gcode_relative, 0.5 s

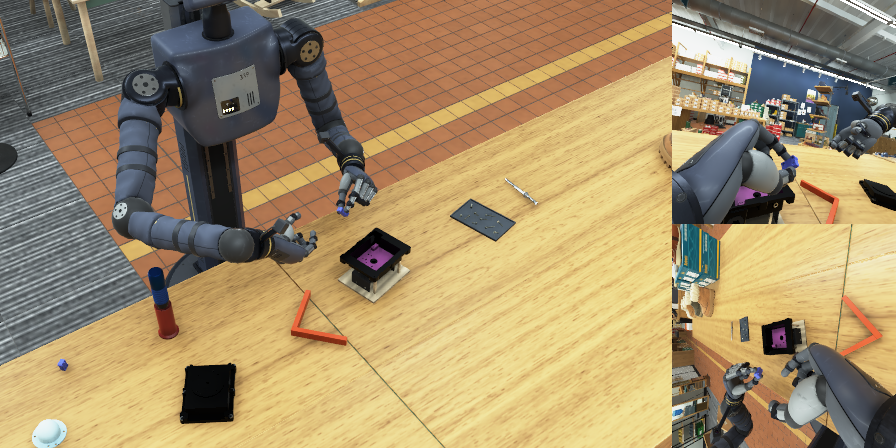R 555 -79 222, -61 79 -10, 57 34 -75, 25, tips 15 19 124, 15 74 125, 6 44 74, -10 40 66, -22 39 59. L 512 63 176, 50 -78 -37, -78 -22 -58, 4, tips 16 -33 124, 16 -58 126, 7 -45 64, -10 -43 57, -22 -42 52. Base. Camera 1673 -764 1415, -61 42 -67, 57 82 -1

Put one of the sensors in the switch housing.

T1 G91 G1 X-5.4 Y32.1 Z-24.3 A11.5 B11.1 C-0.8 S24.3
T2 G91 G1 X1.5 Y-47.3 Z29.8 A-12.5 B0.3 C9.0 S0.4
